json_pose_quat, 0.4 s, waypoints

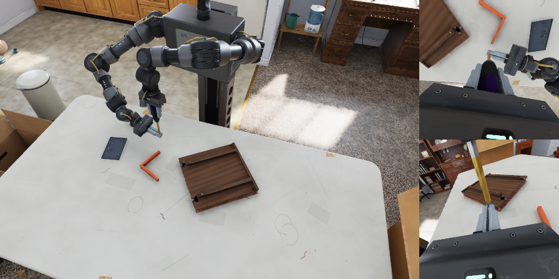R 471 -36 130, 0 97 -24, 100 0 0, 2. L 476 -30 286, 0 0 -100, 0 -100 0, 33. Base. Camera 1174 589 1166, -58 -28 -76, -45 89 1
{"right": {"position": [0.471, -0.036, 0.130], "rotation": [0.437, -0.557, -0.558, -0.433], "gripper": 0.002}, "left": {"position": [0.476, -0.030, 0.286], "rotation": [0.002, -1.000, 0.002, -0.001], "gripper": 0.033}, "base": [0.000, 0.000, 0.000]}

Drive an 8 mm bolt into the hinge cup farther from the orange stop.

{"right": {"position": [0.470, -0.036, 0.130], "gripper": 0.004}, "left": {"position": [0.473, -0.027, 0.283], "rotation": [0.002, -1.000, 0.003, -0.001], "gripper": 0.000}}
